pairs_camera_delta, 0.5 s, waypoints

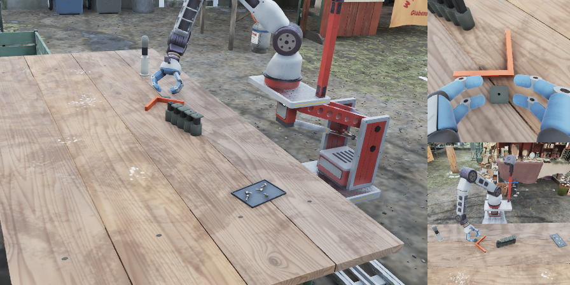R -216 -226 2138, -20 95 -22, -97 -16 18, 47, tips 18 -32 131, 18 31 131, -18 32 131, -18 -32 131. Base. Camera 1544, 7 -90 -44

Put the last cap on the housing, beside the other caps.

position x=-6 y=+31 z=+2 rotation rx=+6.5 ry=+1.5 rz=-0.9 grip=-1 thumb thumb_x=+0 thumb_y=+0 thumb_z=+0 index index_x=+0 index_y=+0 index_z=+0 middle middle_x=+0 middle_y=+0 middle_z=+0 ring ring_x=+0 ring_y=+0 ring_z=+0 | base forward=+0 left=+0 turn_left=+0.0
